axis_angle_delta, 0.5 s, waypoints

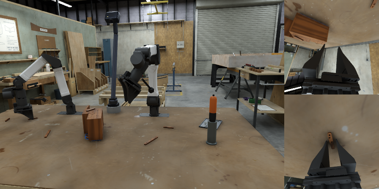R 205 -501 12, 0 0 -100, 78 63 0, 26. L 405 216 186, 38 -51 -77, 80 60 0, 40. Camera 1331 450 419, -96 -17 -21, -17 99 -3

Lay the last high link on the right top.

right position: 0.0 0.0 0.0; gripper: 0.0
left position: 0.0 0.0 0.0; rotation: 0.31 -0.42 0.85 0.1; gripper: 3.9
